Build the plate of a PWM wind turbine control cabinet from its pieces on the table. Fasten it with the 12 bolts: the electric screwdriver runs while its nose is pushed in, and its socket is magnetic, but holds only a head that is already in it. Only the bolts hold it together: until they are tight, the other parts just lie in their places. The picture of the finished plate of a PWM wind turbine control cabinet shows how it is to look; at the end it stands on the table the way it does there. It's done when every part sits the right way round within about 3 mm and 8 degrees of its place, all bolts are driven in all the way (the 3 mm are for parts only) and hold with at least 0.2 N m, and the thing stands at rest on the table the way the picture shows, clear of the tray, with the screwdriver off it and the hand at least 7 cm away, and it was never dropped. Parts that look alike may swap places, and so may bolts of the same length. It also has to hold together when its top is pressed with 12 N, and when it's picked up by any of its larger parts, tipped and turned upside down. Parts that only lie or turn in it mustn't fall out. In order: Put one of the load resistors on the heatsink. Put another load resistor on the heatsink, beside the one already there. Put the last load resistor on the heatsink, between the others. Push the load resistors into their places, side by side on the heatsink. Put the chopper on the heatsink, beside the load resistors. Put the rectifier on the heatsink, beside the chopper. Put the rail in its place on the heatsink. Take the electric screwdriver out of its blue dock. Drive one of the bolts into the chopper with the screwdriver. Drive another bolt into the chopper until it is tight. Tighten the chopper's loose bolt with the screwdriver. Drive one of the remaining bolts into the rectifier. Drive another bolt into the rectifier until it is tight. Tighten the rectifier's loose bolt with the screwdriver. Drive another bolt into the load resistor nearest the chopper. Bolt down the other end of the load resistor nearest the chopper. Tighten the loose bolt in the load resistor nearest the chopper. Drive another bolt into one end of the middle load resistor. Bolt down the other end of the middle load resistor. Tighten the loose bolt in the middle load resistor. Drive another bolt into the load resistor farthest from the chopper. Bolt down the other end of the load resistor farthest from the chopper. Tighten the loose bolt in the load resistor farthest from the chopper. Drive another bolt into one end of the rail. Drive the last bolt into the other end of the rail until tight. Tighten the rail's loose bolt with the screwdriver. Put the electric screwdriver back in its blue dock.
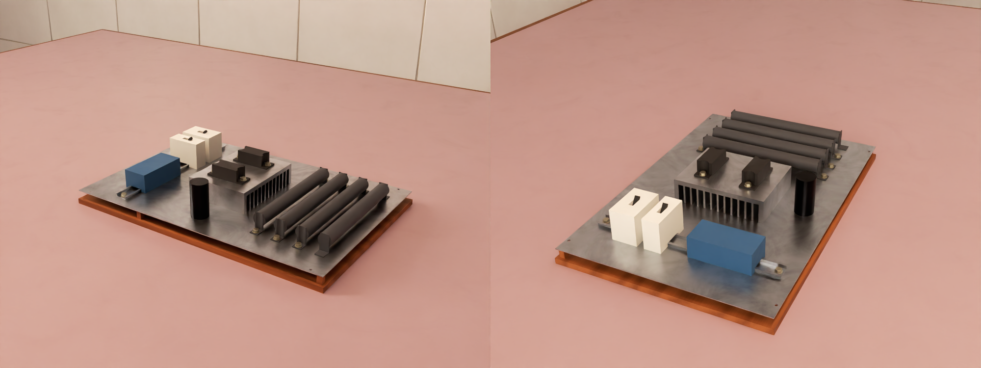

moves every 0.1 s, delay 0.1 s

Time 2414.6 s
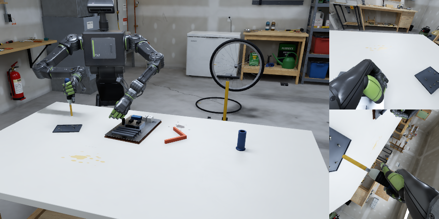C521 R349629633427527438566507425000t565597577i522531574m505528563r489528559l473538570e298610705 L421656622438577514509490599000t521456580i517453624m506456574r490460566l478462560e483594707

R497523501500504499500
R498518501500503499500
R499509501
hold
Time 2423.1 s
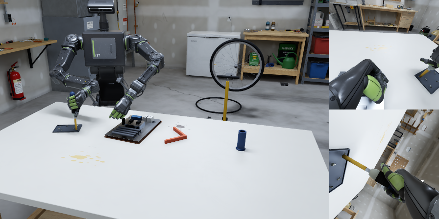C521 R357642622410526464539508408000t565597577i522531574m505528563r489528559l473538570e326617700 L421656622438577514509490599000t521456580i517453624m506456574r490460566l478462560e483594707

R500499497
hold
hold
R499499501
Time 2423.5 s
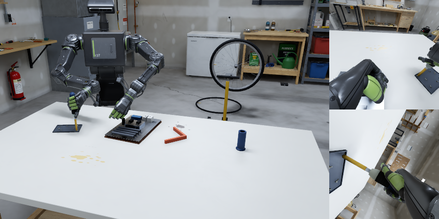C521 R358643621410527466537507408000t565597577i522531574m505528563r489528559l473538570e329616699 L421656622438577514509490599000t521456580i517453624m506456574r490460566l478462560e483594707

hold
hold
hold
hold
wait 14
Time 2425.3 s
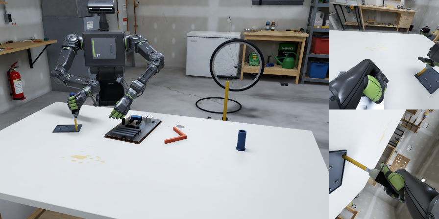C521 R358643621410527466537507408000t565597577i522531574m505528563r489528559l473538570e329616699 L421656622438577514509490599000t521456580i517453624m506456574r490460566l478462560e483594707

hold
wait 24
R500499500499498500500
R501499498499492500500
R502499497500489500500
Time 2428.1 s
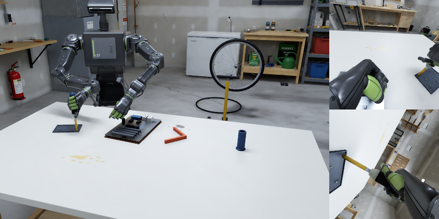C521 R358643620410527465538507408000t565597577i522531574m505528563r489528559l473538570e329616699 L421656622438577514509490599000t521456580i517453624m506456574r490460566l478462560e483594707

R501499498500493500500
R501498498
hold
R500498499
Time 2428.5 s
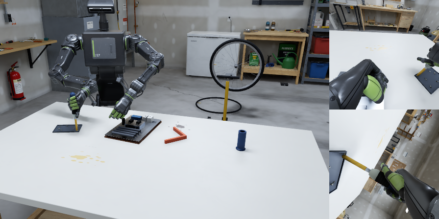C521 R359643619415527456548507412000t565597577i522531574m505528563r489528559l473538570e325616700 L421656622438577514509490599000t521456580i517453624m506456574r490460566l478462560e483594707

hold
hold
hold
R500497500
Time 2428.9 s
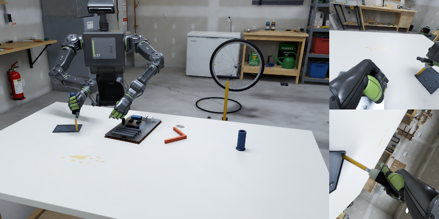C521 R359642618414527456548508413000t565597577i522531574m505528563r489528559l473538570e325616700 L421656622438577514509490599000t521456580i517453624m506456574r490460566l478462560e483594707

R500497501
R499496502
R499496502
R499495502
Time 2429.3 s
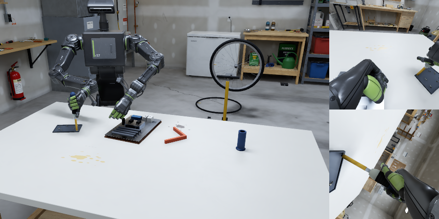C521 R359642618414526455548507412000t565597577i522531574m505528563r489528559l473538570e325616699 L421656622438577514509489599000t521456580i517453624m506456574r490460566l478462560e483594707

R499493501
R499492501
R499491501
R499492501e498494497
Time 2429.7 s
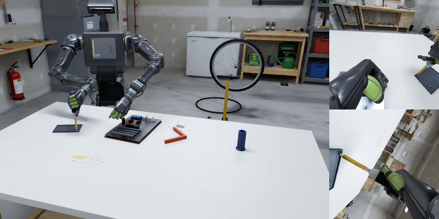C521 R359640618414526455548507412000t565597577i522531574m505528563r489528559l473538570e325615699 L421656622438577514509490599000t521456580i517453624m506456574r490460566l478462560e483594707

hold
hold
hold
hold
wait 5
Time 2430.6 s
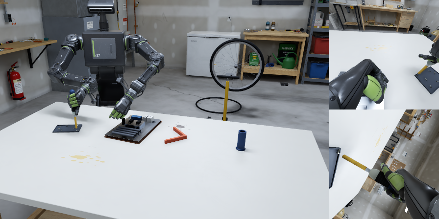C521 R359638618414526455548507412000t565597577i522531574m505528563r489528559l473538570e324614698 L421656622438577514509490599000t521456580i517453624m506456574r490460566l478462560e483594707

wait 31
R499498502500499499500
R494500503499499496500
R489502505497500491500
R484503507495499487500
R481505508494499485500
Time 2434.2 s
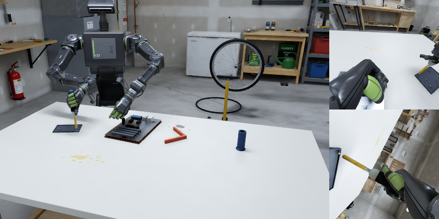C521 R357639619416530454549502413000t565597577i522531574m505528563r489528559l473538570e321615700 L421656622438577514509490599000t521456580i517453624m506456574r490460566l478462560e483594707

R479507509494499484500
R479509508494499483500
R479511508494499482500
R481512508494499482500
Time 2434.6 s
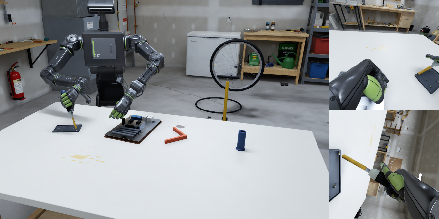C521 R349644622426545449548483414000t565597577i522531574m505528563r489528559l473538570e308619706 L421656622438577514509490599000t521456580i517453624m506456574r490460566l478462560e483594707

R481513507494499483500
R481514507494499483500e477503519
R482516506493498483500
R484518506493498483500
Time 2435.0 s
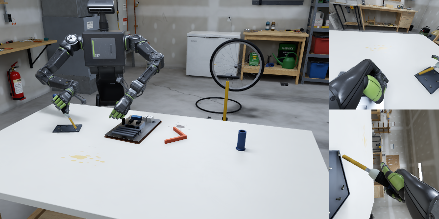C521 R341651624441558444543463417000t565597577i522531574m505528563r489528559l473538570e297622715 L421656622438577514509490599000t521456580i517453624m506456574r490460566l478462560e483594707

R485520505494499482500
R486520504494499482500
R488519504494499484500
R490517504495499485500
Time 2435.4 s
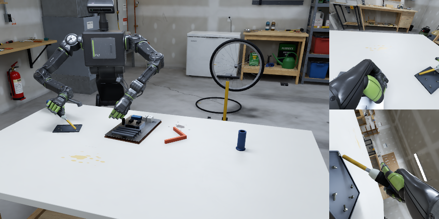C521 R335660625459565437532445423000t565597577i522531574m505528563r489528559l473538570e290625724 L421656622438577514509490599000t521456580i517453624m506456574r490460566l478462560e483594707

R493514503496499487500
R495511502496499490500
R497505502
R500501502500500498500
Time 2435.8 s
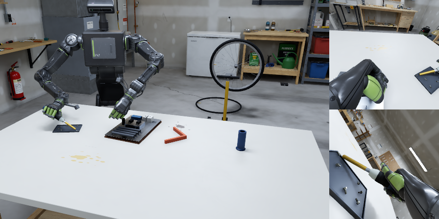C521 R332668626472567431522435427000t565597577i522531574m505528563r489528559l473538570e289628730 L421656622438577514509490599000t521456580i517453624m506456574r490460566l478462560e483594707

R501498501e500498496
hold
hold
hold
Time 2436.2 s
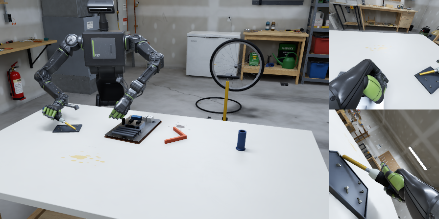C521 R332668626473568431521435427000t565597577i522531574m505528563r489528559l473538570e289628729 L421656622438577514509490599000t521456580i517453624m506456574r490460566l478462560e483594707

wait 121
R500498501500500500500
R502493502501501503500
R504488502503502507500
R507484500505502510500
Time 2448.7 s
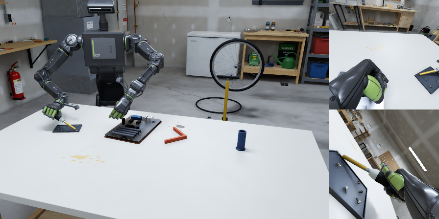C521 R332667626470567432523436426000t565597577i522531574m505528563r489528559l473538570e289628729 L421656622438577514509490599000t521456580i517453624m506456574r490460566l478462560e483594707

R509481499506502512500
R511480500506503513500
R512479500507503514500
R513479499508503515500
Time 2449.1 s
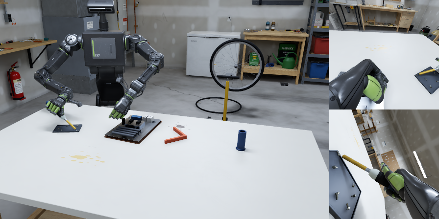C521 R336660626455566439531448421000t565597577i522531574m505528563r489528559l473538570e291626724 L421656622438577514509490599000t521456580i517453624m506456574r490460566l478462560e483594707

R513480499507503515500
R515482499507503514500e519493478
R516482498507503514500
R517482497507503515500
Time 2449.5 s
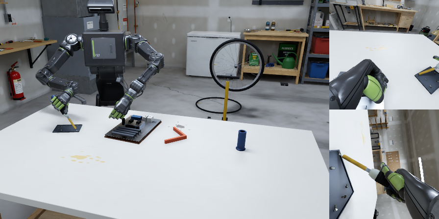C521 R341651626438559448537464414000t565597577i522531574m505528563r489528559l473538570e298623716 L421656622438577514509490599000t521456580i517453624m506456574r490460566l478462560e483594707

R517484496507503515500
R518485496507503514500
R518485495507503514500
R518487495507503514500
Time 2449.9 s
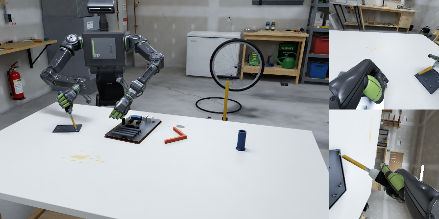C521 R348645624423548457540483410000t565597577i522531574m505528563r489528559l473538570e309621707 L421656622438577514509490599000t521456580i517453624m506456574r490460566l478462560e483594707

R519488495506503514500
R518490495506503513500
R516491496505503512500
R513493496505502510500
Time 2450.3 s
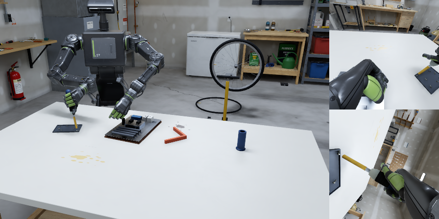C521 R355640621413534465537500407000t565597577i522531574m505529563r489528559l473538570e323617701 L421656622438577514509490599000t521456580i517453624m506456574r490460566l478462560e483594707

R510495497504501507500
R505496499
R501497501500500501500
R499498501
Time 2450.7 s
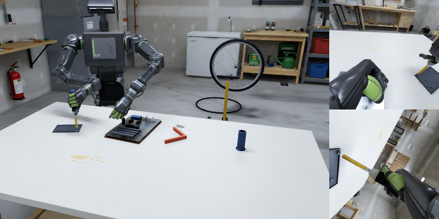C521 R359638620409526468535507407000t565597577i522531574m505529563r489528559l473538570e331615698 L421656622438577514509490599000t521456580i517453624m506456574r490460566l478462560e483594707

R499499501500500499500
hold
hold
hold
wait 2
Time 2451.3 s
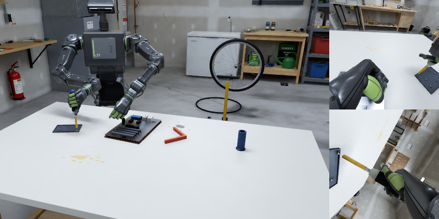C521 R359638620409526468535507407000t565597577i522531574m505529563r489528559l473538570e331615698 L421656622438577514509490599000t521456580i517453624m506456574r490460566l478462560e483594707

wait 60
R499499501
R499502501
R499506500
R500507500
R499506501
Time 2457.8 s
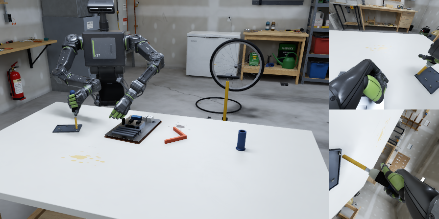C521 R359640620409526468535507407000t565597577i522531574m505529563r489528559l473538570e331615699 L421656622438577514509490599000t521456580i517453624m506456574r490460566l478462560e483594707

R499503501
R499501501
R499500501
hold
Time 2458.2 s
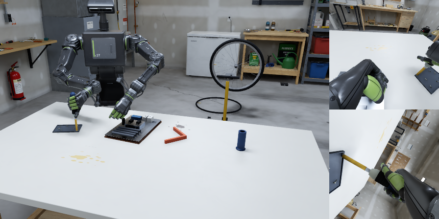C521 R359642620409526468535507407000t565597577i522531574m505529563r489528559l473538570e332616699 L421656622438577514509490599000t521456580i517453624m506456574r490460566l478462560e483594707

hold
R499500501
R498500502500499499500
R497500503
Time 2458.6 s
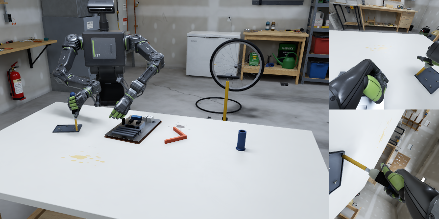C521 R359642620409527468535507407000t565597577i522531574m505529563r489528559l473538570e332616699 L421656622438577514509490599000t521456580i517453624m506456574r490460566l478462560e483594707

R496500503500499500500
R496499502
R497499502500499500500
hold
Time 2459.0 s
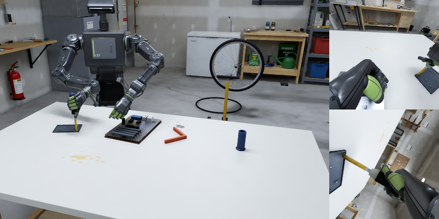C521 R358643620410527466537507407000t564597577i522531574m505529563r489528558l473538570e330617699 L421656622438577514509490599000t521456580i517453624m506456574r490460566l478462560e483594707

hold
hold
hold
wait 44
R499499502500503501500
